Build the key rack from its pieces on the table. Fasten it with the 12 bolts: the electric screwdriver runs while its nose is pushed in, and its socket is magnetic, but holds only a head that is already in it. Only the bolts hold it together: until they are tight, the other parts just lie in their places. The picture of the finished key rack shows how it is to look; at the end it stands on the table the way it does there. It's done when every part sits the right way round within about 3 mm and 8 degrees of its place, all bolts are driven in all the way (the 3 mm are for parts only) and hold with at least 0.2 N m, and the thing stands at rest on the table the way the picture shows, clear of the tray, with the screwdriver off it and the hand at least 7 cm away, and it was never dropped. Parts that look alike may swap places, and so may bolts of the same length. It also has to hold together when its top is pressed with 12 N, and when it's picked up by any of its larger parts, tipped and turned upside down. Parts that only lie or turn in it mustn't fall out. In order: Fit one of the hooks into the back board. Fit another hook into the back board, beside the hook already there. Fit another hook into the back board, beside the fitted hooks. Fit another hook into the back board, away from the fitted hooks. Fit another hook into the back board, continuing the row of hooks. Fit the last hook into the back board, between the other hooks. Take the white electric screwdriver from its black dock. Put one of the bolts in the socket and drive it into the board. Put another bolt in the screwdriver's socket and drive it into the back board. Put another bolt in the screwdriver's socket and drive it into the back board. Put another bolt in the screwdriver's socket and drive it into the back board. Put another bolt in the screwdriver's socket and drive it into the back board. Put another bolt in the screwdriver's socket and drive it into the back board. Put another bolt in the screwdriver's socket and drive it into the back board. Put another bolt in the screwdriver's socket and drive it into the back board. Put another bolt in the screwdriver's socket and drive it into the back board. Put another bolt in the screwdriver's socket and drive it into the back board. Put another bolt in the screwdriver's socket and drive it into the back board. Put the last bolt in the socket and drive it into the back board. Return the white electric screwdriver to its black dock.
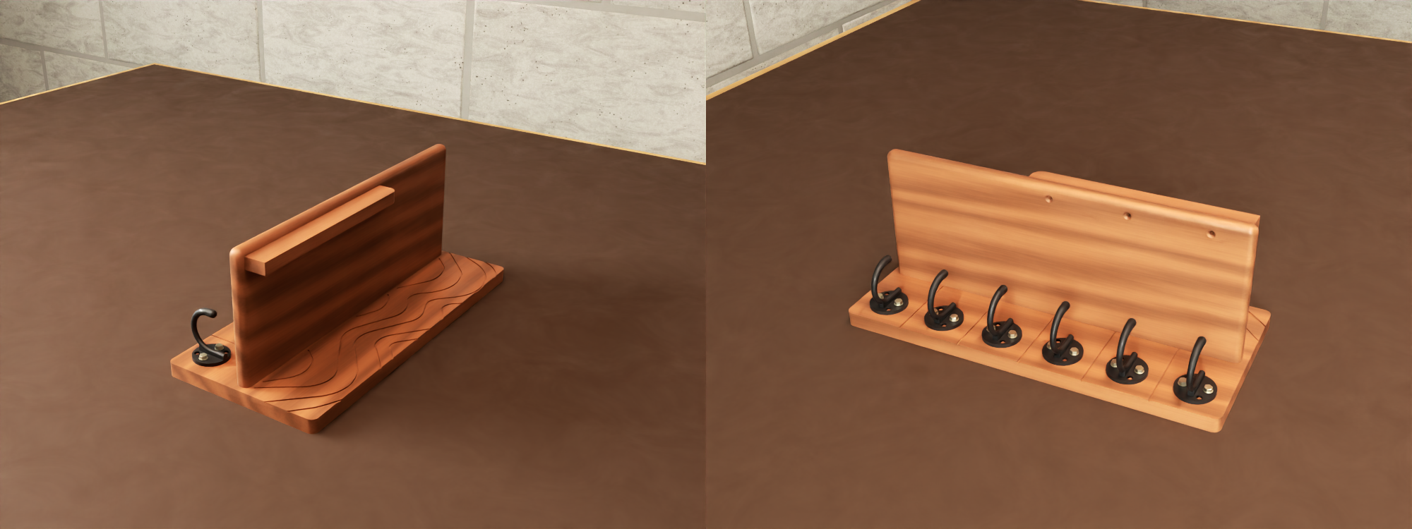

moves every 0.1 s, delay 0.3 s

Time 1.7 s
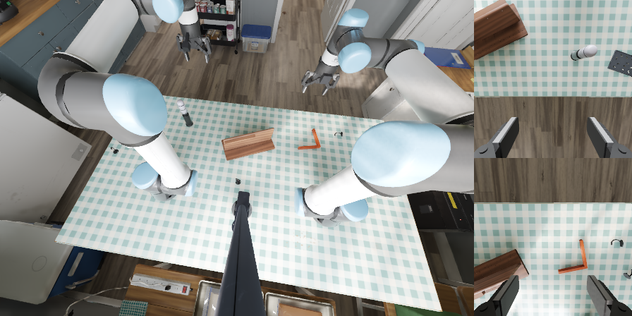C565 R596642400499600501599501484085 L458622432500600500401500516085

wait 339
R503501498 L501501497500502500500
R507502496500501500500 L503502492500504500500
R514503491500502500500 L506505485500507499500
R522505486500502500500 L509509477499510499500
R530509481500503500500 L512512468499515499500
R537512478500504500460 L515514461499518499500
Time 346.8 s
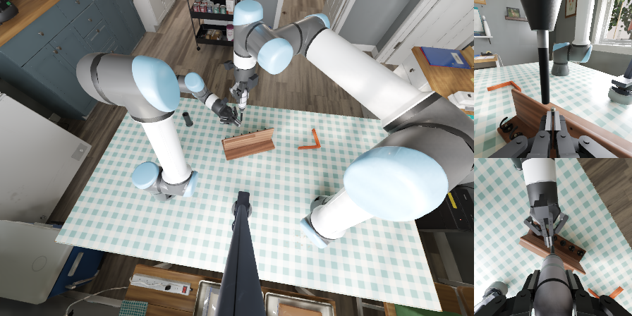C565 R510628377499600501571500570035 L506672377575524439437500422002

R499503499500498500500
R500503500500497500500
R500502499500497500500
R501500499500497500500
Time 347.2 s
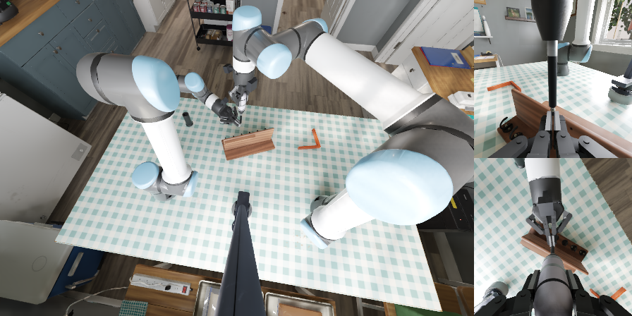C565 R509630375499600501571500571035 L506672377575524439437500422002

R502499500500497500500
R501499501500497500500
R500498502500496499500
R499498501500497499500
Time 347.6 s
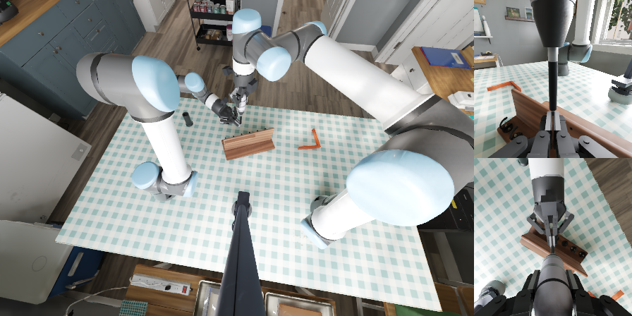C565 R509631375499600502568500574035 L506672377575524439437500422002

R499498500
R499499500500504500500 L500500500
R500500500500509500500
R501500499500512500500 L500500500
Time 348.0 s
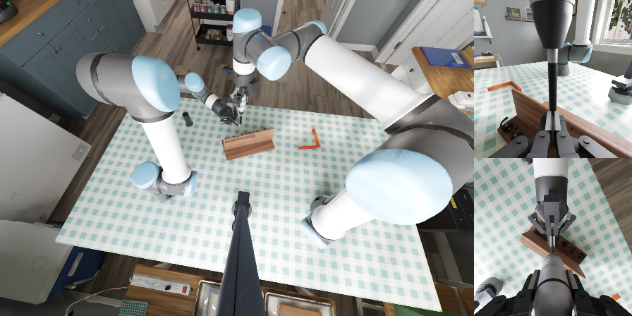C565 R509631376498600501564500577035 L506671378575524439437500422002

R500500499500512500500
R500500500500508500500
R500500500500504500500
hold
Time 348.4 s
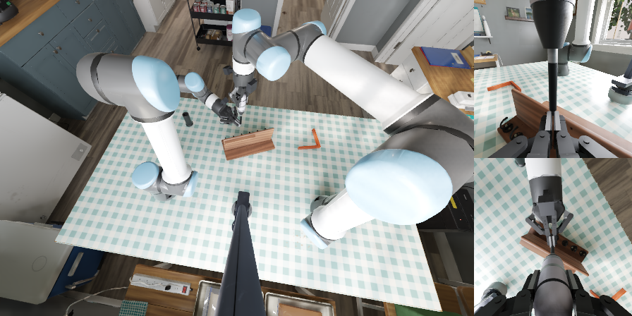C565 R509631375499600501572500569035 L506671378575524439437500422002

hold
hold
hold
hold
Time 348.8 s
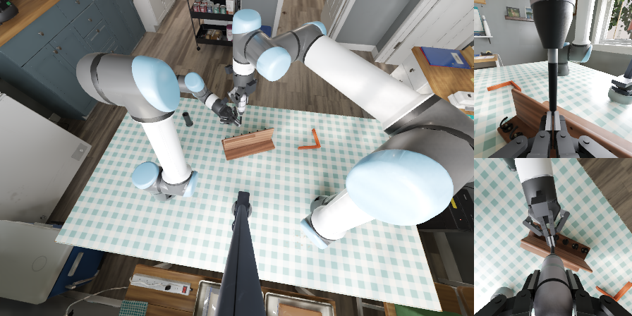C565 R509632375499600502577500563035 L506671378575525439437500422002

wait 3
L500500500500500500514
L500500500500500500504
hold
R500498501 L498500501
R501498501500501500500 L495500503501501500500
R504502502500503500500 L490499506503501499500
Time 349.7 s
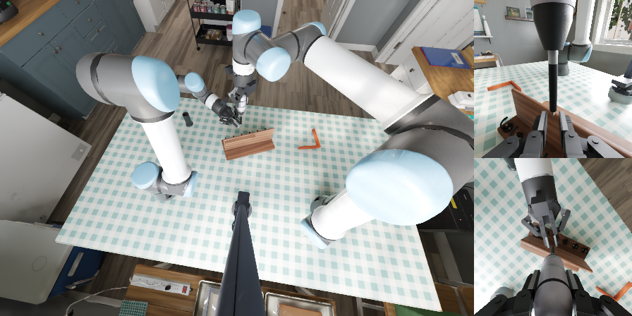C565 R509632375499600501577500563035 L506671378575525439437500422009

R506508503500505500500 L483497508506502498500
R508517504500508500500 L474496511512504497500
R510524506500510500500 L466496513517506495500
R513532507500512500500 L459496515522508494500
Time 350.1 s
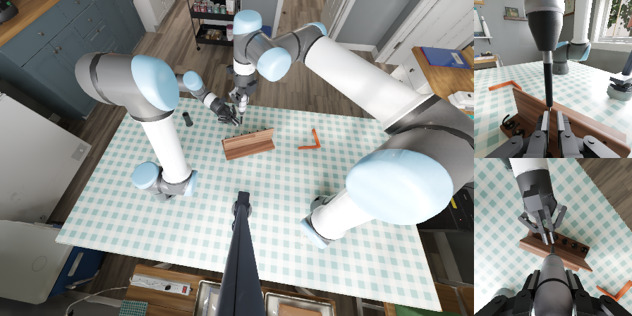C565 R510633376499600501579500561035 L503671379575526439436503423010

R515538506500514500500 L453496515526511493500
R514538505501512500500 L451497515528513492500
R512535505501510500500 L450498516529514492503
R509530503501508500500 L450499517529516493500
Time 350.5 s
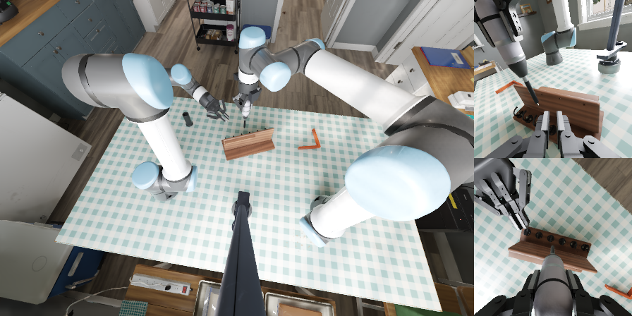C565 R515645379499600501588500547035 L487669386572537441431529434010

R506526501500505499500 L449502517529517494497
R504520501 L448504517528518494500
R503514501 L448505516527520495500
R501508500 L448505515527521495500
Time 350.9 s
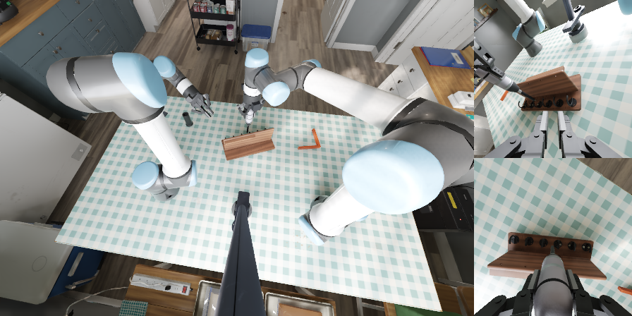C565 R520660380499600502594500534035 L465669393565552446426560469013

R500505499 L449505515526522496500
R500502500 L450508515525522497500
L450510515525523497500
L450511514523524498500
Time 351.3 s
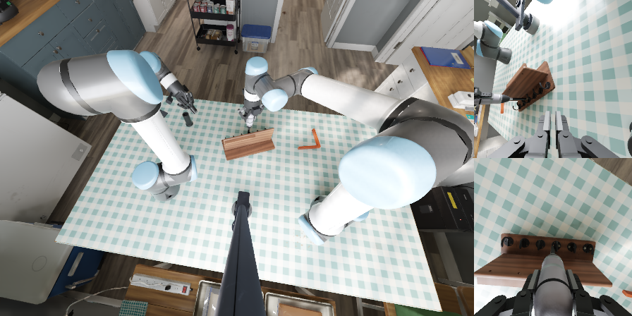C565 R520666380500600502594500533035 L443671400557567453431570516006

L450511515522525499500
L450512516522526499500
L449514517521528500500
L449515516519528501500
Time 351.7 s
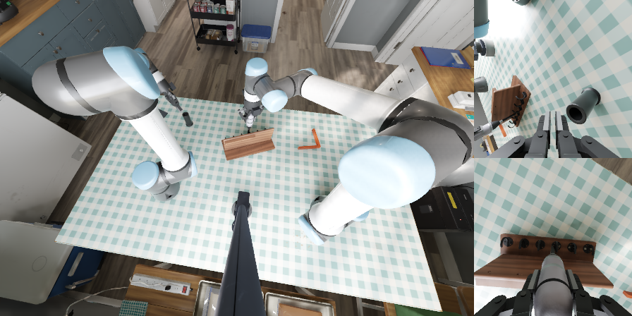C565 R521667380500600502594500533035 L421675406546580461448560561006

L448515516519528502500
L450515517518528502500
L451517517517529503500
L453519517516530504500
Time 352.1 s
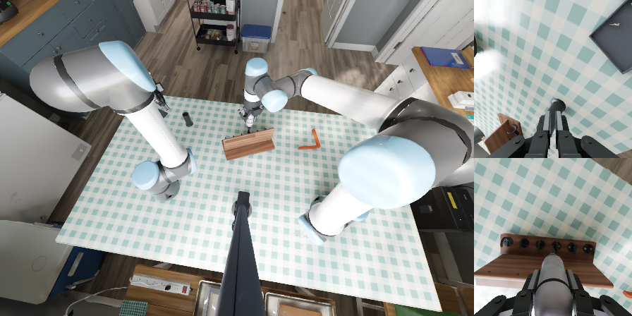C565 R521667380500600502594500533035 L399681414534589470480537591006

L452520517515530505500
L452522517514530506500
L455522516512529506500
L460524513511526506500
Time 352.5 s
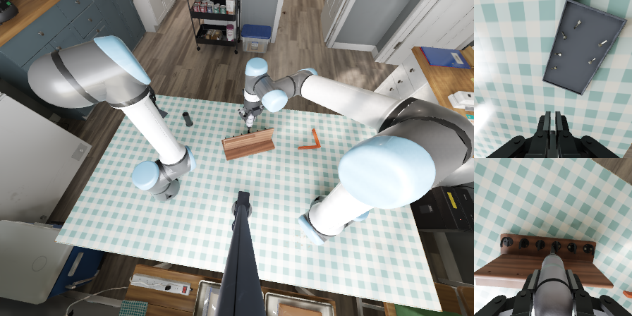C565 R520667380500600502594500533035 L378688421521596482522514597006

L468524509509522506500
L477521506506516505500
L485516505504511503500
L493511503503506502500
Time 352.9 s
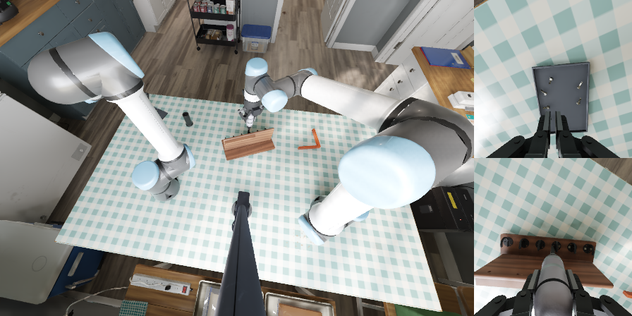C565 R521667380500600502594500533035 L360698428509599492557502582006

L498507501
L500504500
hold
hold
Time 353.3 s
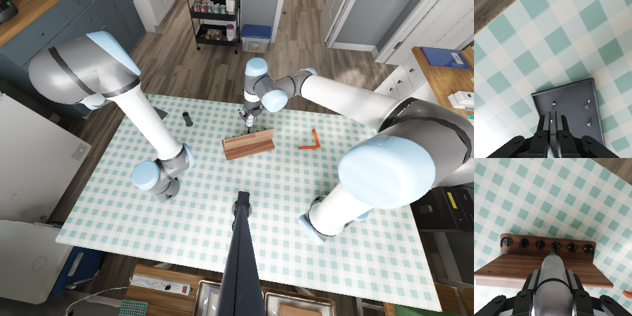C565 R521667380500600502594500533035 L354704429504600496568500573006

hold
hold
hold
hold
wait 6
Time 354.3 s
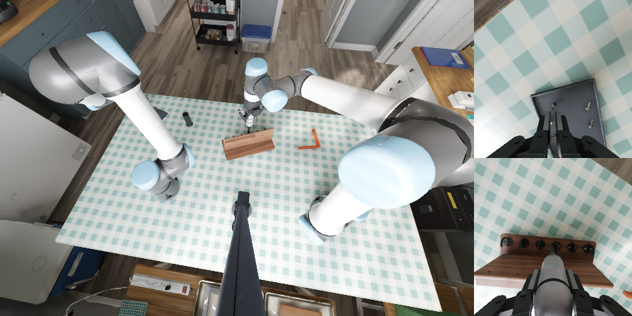C565 R521667380500600502594500533035 L354704429504600497568500573006

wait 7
R501499500 L500501500
R502500500 L501503500
R502502500 L502504501
R501503500 L502505501
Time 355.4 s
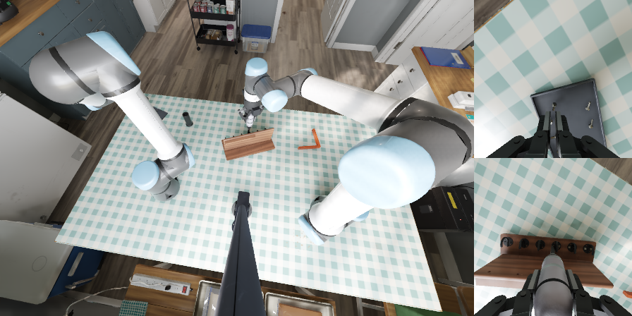C565 R521667380500600502594500533035 L354704429504600497568500573006

R500503500 L501506500
R500503500 L500506500
R500503500 L500505500
L500503500
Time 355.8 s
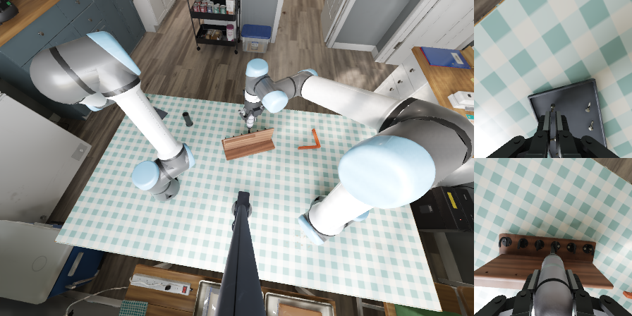C565 R521668380500600502594500533035 L355706430504600497568500573006

hold
R500499500 L500501500500500500495
L500498500
hold
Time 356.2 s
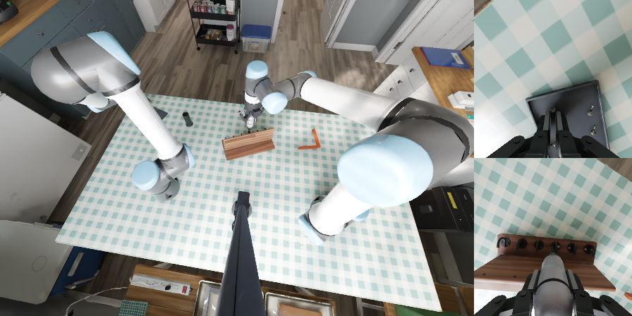C565 R521669380500600502594500533035 L355708430504600497568500573006

L500502500
hold
hold
hold
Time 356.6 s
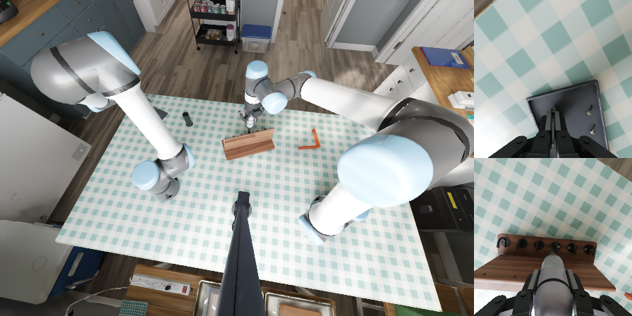C565 R521669380500600502594500533035 L355707430504600497568500573002

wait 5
R500500500 L500500500
R500501500 L500497500
R500502500 L501493499499499500500
R500503500 L502488498499498500500
R500504500 L508483496498495499500
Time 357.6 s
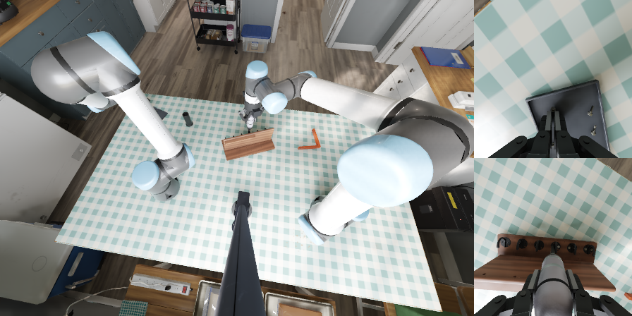C565 R521669380500600502594500533035 L355708430504600497568500573002

R500504499 L516479493497489498500
R501504499 L526479490495484497500
L536480486493478496500
L542482483490474495500
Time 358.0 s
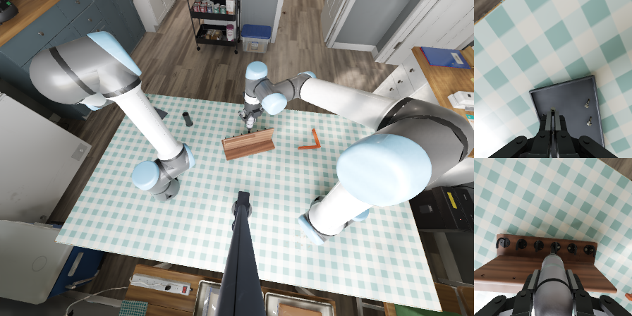C565 R521670380500600502594499533035 L357703429505600495565501576002

L546482480489471495500
R500504500 L550483478488470495500
L551485479487470496500
R500504500 L549488479485470496500
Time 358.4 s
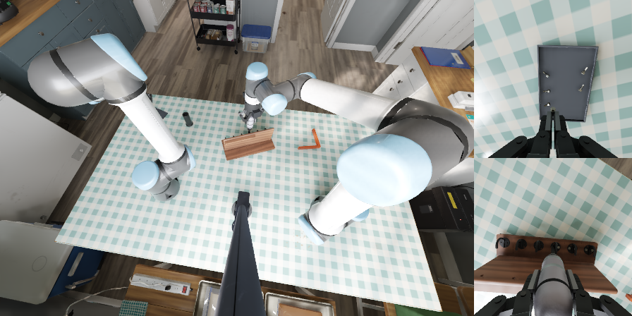C565 R521671380500600502594500533035 L371695423512599488539506592002

L551488479484470497500
L550489479483471498500
R500504500 L550489479483472499500
L550490480482472499500
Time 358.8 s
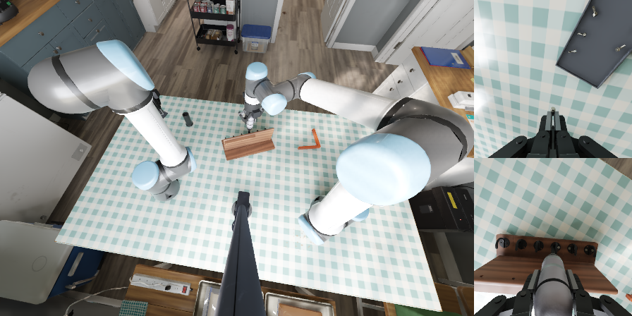C565 R521671380500600502594500533035 L392688413524595478495523597002

L550490480481472500500
R501504500 L550491479480472501500
L550491478479473502500
L550491478478475502500
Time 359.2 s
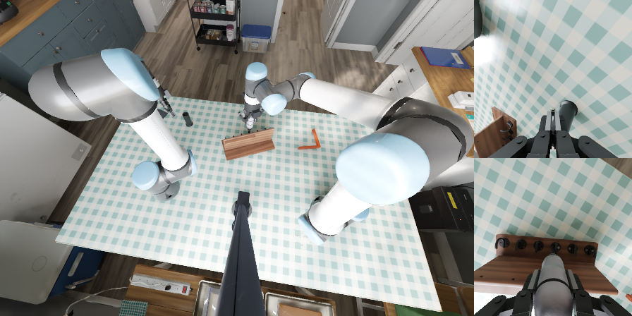C565 R521671381500600501594499533035 L414683404536588469457545578002

R500504499 L551491478478476502500
L551491478477476503500
L551491478476476504500
L550492479476478504500
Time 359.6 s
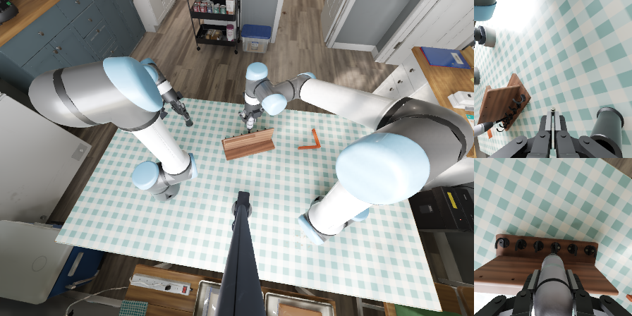C565 R521671381500600501594500533035 L435679394547579459431561539002

L551494480475479505500
L552496480474479506500
L551496479473480506500
R500504500 L550496478473482506500
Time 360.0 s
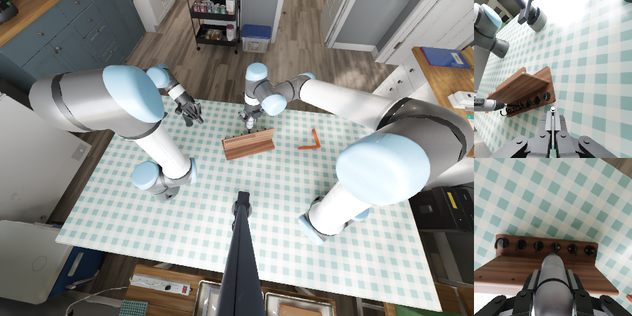C565 R521671380500600502594500533035 L457675384556567452421560492002

L549497478472483507500
L546500480474484507500
R501504499 L542503483476486506500
L535505486480489505500
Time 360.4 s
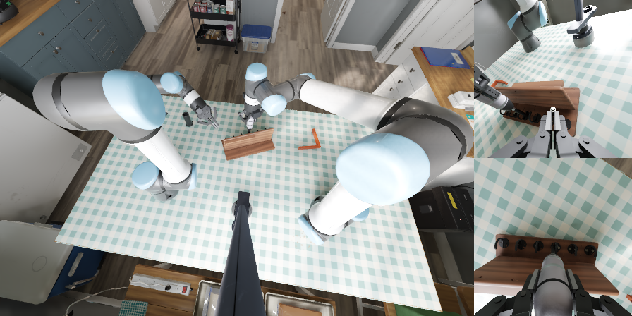C565 R521672380500600502594499533035 L479673375564554445423539449002

R500504500 L525506490486492504500
L516506494491495502500
L508506498495497501500
L503505499
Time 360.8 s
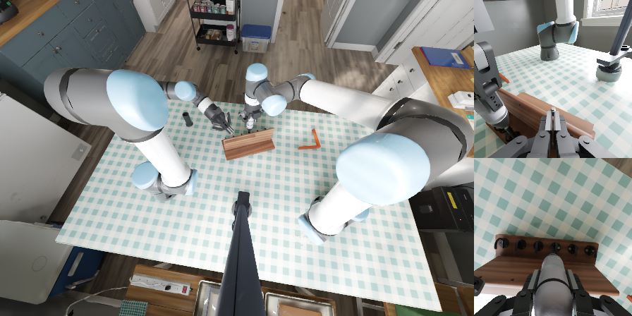C565 R521672380500600502594500533035 L497674367570541441433508426002

L501502500
hold
hold
hold
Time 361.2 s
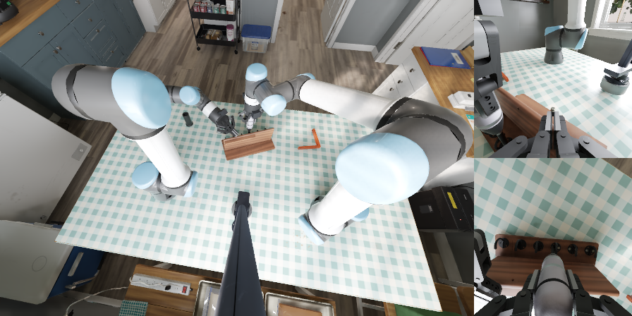C565 R521672380500600502594499534035 L501677365572537441437500423002

hold
L500501500
L500502500
L500503500
L501503500
L501503500
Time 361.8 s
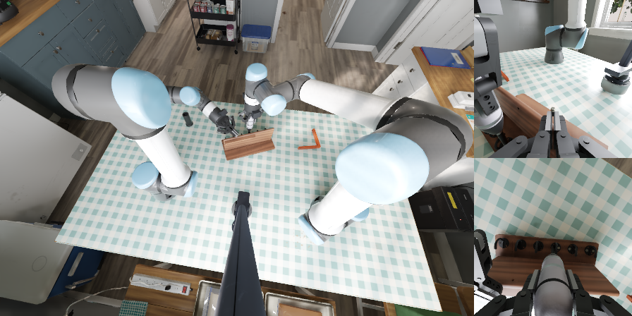C565 R521672381500600502594499533035 L502677365572538441437500423002

hold
R500499500 L500500500
hold
hold
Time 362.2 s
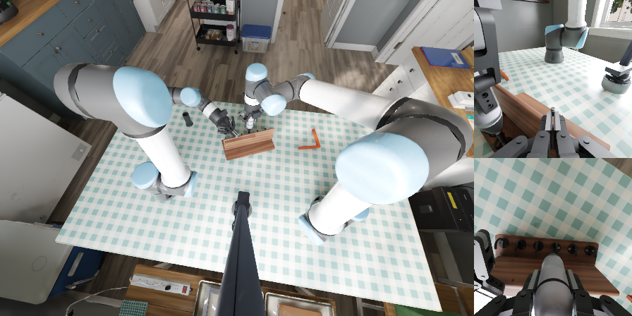C565 R521672381500600502594499533035 L502678365572537441437500423002

hold
hold
hold
hold
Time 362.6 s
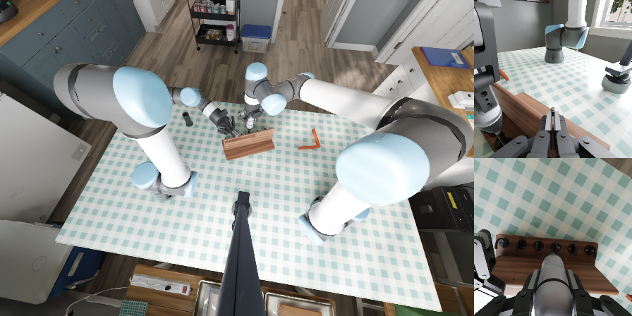C565 R521671381500600501594499533035 L502678365572538441437500423002

R500501500
R500499500
R500496500 L500501500
R499492500
R499487500
R500481500
R500476501
R500474500
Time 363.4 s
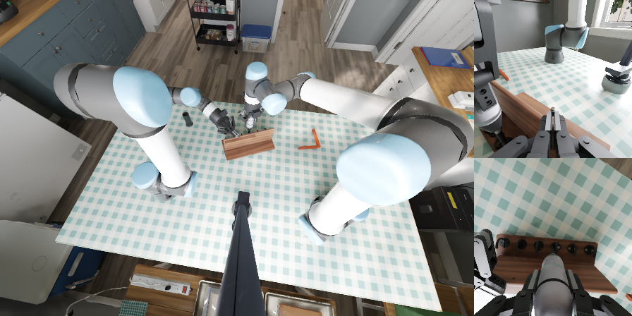C565 R521670380500600502594500533035 L502678365572537441437500423002

R500477500
R501485500
R501491500
hold
